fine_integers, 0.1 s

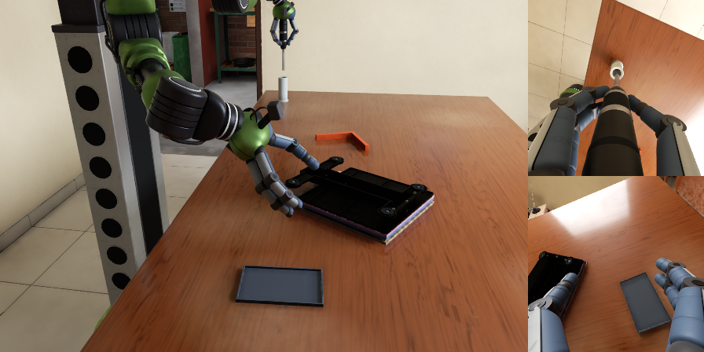R 441 -417 192, 75 -3 -66, -17 -97 -15, 109, tips 0 -64 145, 12 63 146, -12 63 147. L 227 752 247, -1 -2 -100, 97 26 -2, 19, tips 0 20 145, 12 -17 146, -12 -14 145. Base. Camera 513 -1068 511, -18 89 -42, 98 20 -2
44119,-41693,19184,-27845,3396,-12584,10914,0,-6359,14530,1151,6276,14650,-1151,6254,14651,22689,75187,24658,19108,24929,-372,1851,0,2048,14461,1151,-1653,14590,-1151,-1373,14534,0,0,0

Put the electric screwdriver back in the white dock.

44114,-41709,19176,-27831,3404,-12577,10950,0,-6388,14523,1151,6292,14617,-1152,6293,14643,22596,75262,24036,19106,24933,-368,383,0,-1051,12864,1151,1050,13288,-1152,719,13442,-2,9,1
